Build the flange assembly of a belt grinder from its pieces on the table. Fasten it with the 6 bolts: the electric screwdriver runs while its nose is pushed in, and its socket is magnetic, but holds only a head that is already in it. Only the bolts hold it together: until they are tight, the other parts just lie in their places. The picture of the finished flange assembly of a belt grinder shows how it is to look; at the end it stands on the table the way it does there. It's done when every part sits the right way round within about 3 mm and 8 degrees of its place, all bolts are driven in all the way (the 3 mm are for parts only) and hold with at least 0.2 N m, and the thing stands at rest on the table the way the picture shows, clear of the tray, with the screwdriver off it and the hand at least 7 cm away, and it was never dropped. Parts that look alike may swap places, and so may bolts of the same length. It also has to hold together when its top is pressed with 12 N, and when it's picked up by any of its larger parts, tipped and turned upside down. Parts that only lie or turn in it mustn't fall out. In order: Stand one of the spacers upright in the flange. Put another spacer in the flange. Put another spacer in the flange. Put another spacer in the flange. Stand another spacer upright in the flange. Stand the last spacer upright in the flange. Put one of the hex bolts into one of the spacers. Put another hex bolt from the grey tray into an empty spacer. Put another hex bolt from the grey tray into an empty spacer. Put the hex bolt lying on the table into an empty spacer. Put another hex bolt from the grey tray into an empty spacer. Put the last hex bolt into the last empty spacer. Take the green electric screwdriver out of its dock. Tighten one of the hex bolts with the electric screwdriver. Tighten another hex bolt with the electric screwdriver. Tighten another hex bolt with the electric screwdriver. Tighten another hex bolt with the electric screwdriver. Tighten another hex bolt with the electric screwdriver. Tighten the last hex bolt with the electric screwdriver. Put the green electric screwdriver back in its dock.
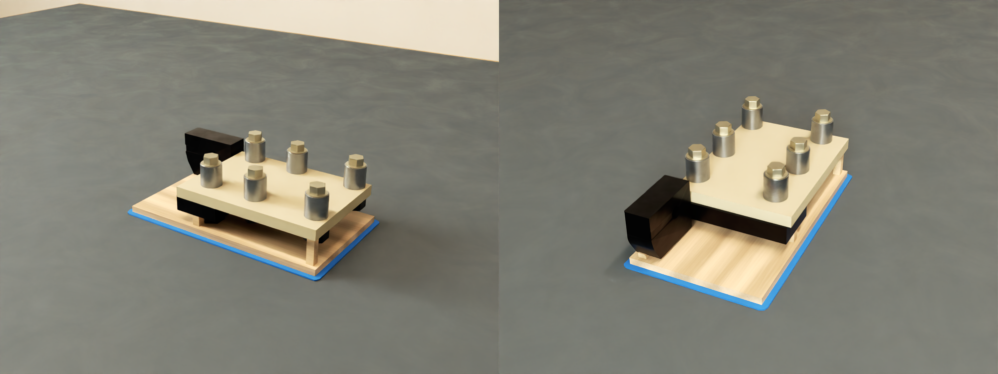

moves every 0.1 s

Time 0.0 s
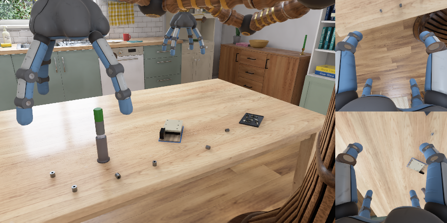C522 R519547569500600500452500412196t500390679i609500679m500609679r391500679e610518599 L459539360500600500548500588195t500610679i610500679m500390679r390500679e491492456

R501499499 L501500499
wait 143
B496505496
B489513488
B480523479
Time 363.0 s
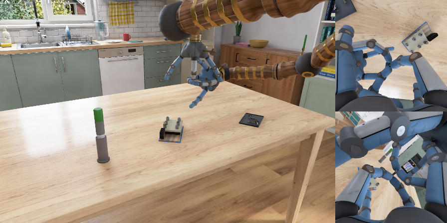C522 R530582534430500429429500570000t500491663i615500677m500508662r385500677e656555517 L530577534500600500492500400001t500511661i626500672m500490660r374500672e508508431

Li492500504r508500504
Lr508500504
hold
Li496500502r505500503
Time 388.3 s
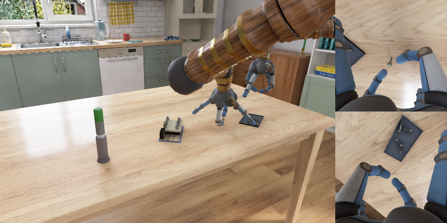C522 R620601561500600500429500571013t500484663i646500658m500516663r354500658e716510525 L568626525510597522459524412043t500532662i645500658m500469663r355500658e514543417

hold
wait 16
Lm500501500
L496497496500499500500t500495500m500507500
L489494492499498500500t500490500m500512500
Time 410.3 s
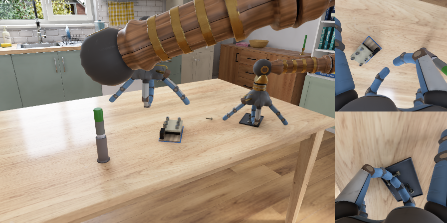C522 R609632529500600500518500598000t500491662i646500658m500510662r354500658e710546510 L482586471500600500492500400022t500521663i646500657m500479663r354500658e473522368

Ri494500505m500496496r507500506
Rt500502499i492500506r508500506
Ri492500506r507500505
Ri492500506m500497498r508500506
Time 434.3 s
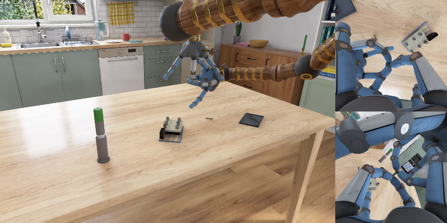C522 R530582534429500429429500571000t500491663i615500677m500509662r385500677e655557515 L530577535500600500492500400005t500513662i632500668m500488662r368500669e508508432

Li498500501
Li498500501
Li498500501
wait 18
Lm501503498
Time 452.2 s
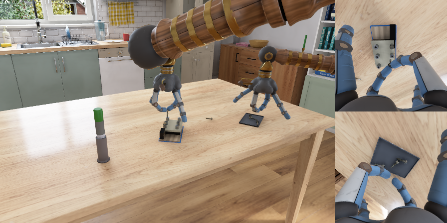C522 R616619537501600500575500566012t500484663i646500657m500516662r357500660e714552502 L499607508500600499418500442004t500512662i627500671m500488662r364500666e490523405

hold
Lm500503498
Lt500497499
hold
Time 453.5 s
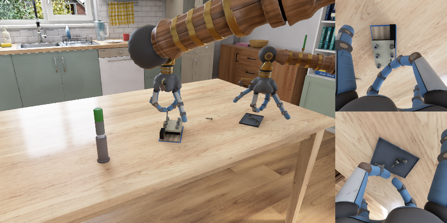C522 R616619537501600500575500566012t500484663i646500657m500516662r357500660e714552502 L499607508500600499418500442002t500511662i627500671m500489662r364500666e490523405

hold
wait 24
L500500498501500500500
R499499498 L499504499
L498508500
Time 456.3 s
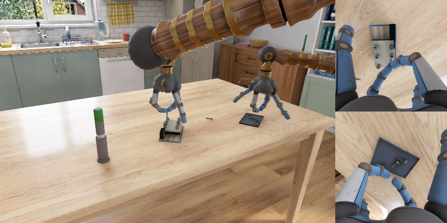C522 R616619537501600500575500566012t500484663i646500657m500516662r357500660e714552502 L499609509500600500418500442002t500511662i627500671m500489662r364500666e490523405

L498508500m500504497
L498507499
L499506498
L500504498501500500500
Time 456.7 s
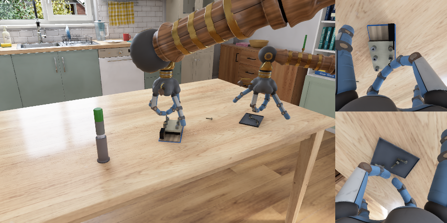C522 R616619537501600500575500566012t500484663i646500657m500516662r357500660e714552502 L498612509500600500418500442002t500511662i627500671m500489662r364500666e491525405

L500502498
hold
hold
L500500498t500498499
hold
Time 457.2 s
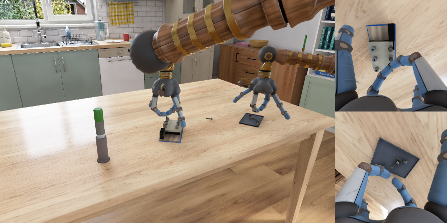C522 R616619537501600500575500566012t500484663i646500657m500516662r357500660e714552502 L498613509500600501418501442002t500511662i627500671m500489662r364500666e491525405

L501499498
hold
L501500499
hold
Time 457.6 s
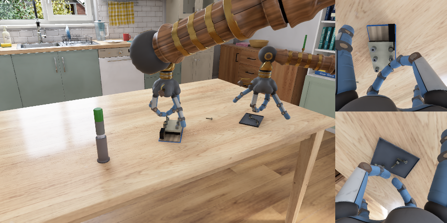C522 R616619537501600500575500566012t500484663i646500657m500516662r357500660e714552502 L499613508500600501418501442002t500511662i627500671m500489662r364500666e491526405

L500500500t500497498
L499499499
L499499498
hold
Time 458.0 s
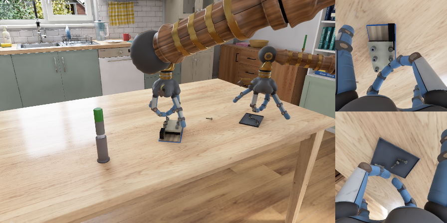C522 R616619537501600500575500566012t500484663i646500657m500516662r357500660e714552502 L498613509500600500418501442002t500511662i627500671m500489662r364500666e491526405

L500499497
hold
L501500498m500504498e501497504
hold
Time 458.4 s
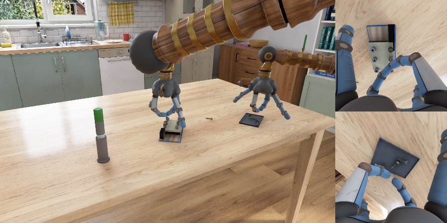C522 R616619537501600500575500566012t500484663i646500657m500516662r357500660e714552502 L498613508500600501418501442002t500510662i627500671m500489662r364500666e490525405

R500502499 L501500499
R499508501500499500500 L500500500
R497514502
R496520502500498500500 L499501499m500505497
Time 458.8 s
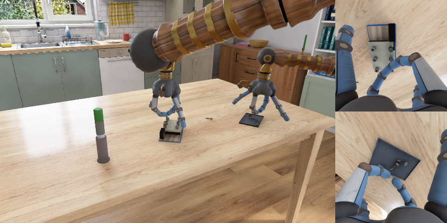C522 R615622538501600500575500567012t500484663i646500657m500516662r357500660e713553501 L499613509500600500418501442000t500510662i627500671m500490662r364500666e491525405

R497521502e494503501
R498517501501499500500 L499500498t500497498i498500501r501500501
R500512500501499500500 Li495500503m500505497r503500502
R500510499 L501501497i493500504m500505496r504500503
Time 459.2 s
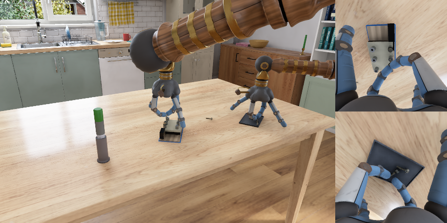C522 R615630539501600500573499568012t500484663i646500657m500516662r357500660e711554501 L498613509500600501418501442000t500510662i626500672m500490662r366500667e491525405

R501508499t500504500m500496500r497500497 Li492500504r504500503
Rt500505500 Lr504500503
Rm500496501 L500501499i495500502r503500502
Rt500504501m500496501
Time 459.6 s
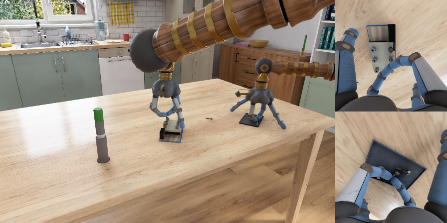C522 R615632539501600500573499568003t500489662i646500657m500512662r358500661e711555500 L498614508500600501418501442000t500509661i618500676m500490661r370500671e491525405

Rt500504501m500496501 Lm500506497
Rt500499500m499500500
Rt500500499i499500502m500498498r497500497 Li499500501
Rt500501497i496500503m500496496r501500500 Lt500496498
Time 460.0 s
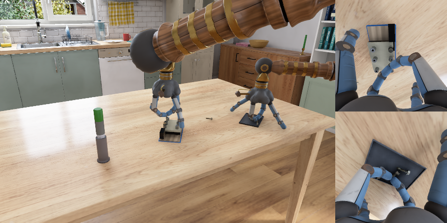C522 R615632539501600500573499568001t500490662i646500657m500510662r358500661e711555500 L499614508500600501418501442000t500510662i616500677m500490661r373500672e491525405

Ri494500505m500497497r503500502
Rt500502499i492500506m500497498r503500502
Ri493500505m500497498r501500501
Rt500502499i492500506m500496498r502500502
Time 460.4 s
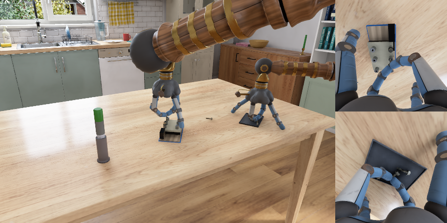C522 R615633539501600500573499568000t500491661i638500663m500509661r364500666e711555500 L498613508500600501418501442000t500509662i616500677m500490662r373500672e491525405

Rt500503499i492500505m500495497r503500502 L500498499
Ri492500505r505500504 L501493499
Ri492500505r506500504 L501488499
R500499498t500503498i492500505r508500505 L502486498m500507495
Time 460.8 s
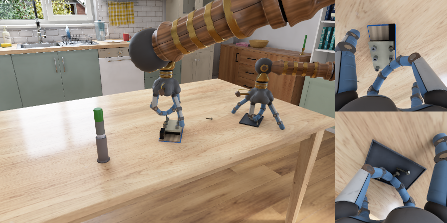C522 R615632539501600500573499568000t500491662i634500666m500509661r364500666e711555500 L499611509500600501418501442000t500509662i616500677m500490662r373500672e490524405

R500499498r507500505 L503487498
Ri492500505m500495496r508500505 L503490499499500500500
R500499499r508500505 L501494499
R500498499i493500504r506500504 L501497499
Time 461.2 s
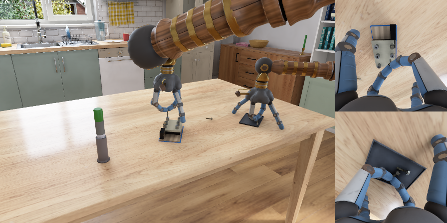C522 R615632539501600500573499568000t500492661i631500668m500508661r368500669e711555500 L500607508500600500418500442000t500509662i616500677m500490662r373500672e489522405

R500497498i493500504m500495497r507500504
R500495498i493500504r507500504
R500491498
R501488499i495500503r506500503
